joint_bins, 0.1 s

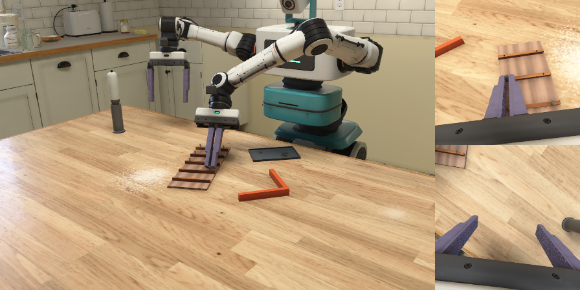R joints 137 73 -121 116 -76 83 13, 424 -328 889, 21 11 -97, 46 -89 0, 117. L joints 110 -4 -126 79 -104 70 115, 616 39 792, 60 29 -74, 45 -89 2, 6. Torso joints 204. Base. Camera 1455 799 1275, -71 -62 -35, -65 76 -3

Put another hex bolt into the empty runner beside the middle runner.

128 128 128 128 128 128 128 234 127 128 128 128 127 128 129 10 128 128 128 128
